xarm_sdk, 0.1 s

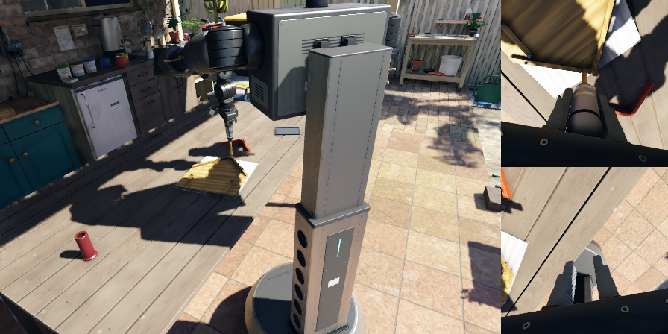R 452 -172 236, 0 0 -100, 0 -100 0, 25. L 498 141 180, 12 -5 -99, 99 1 12, 32. Base. Camera -753 518 767, 80 -30 -51, -38 -93 -4
right.set_servo_cartesian([451.6, -172.0, 236.2, 179.9, 0.0, 0.0])
right.set_gripper_position(197)
left.set_servo_cartesian([497.9, 140.7, 180.1, 173.3, 3.0, 90.4])
left.set_gripper_position(249)
base.move(0.0, 0.0, 0.0)

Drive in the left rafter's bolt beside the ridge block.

right.set_servo_cartesian([450.9, -171.3, 236.7, 179.9, 0.0, 0.0])
left.set_servo_cartesian([502.0, 128.3, 183.1, 178.9, 0.7, 90.6])
left.set_gripper_position(1)
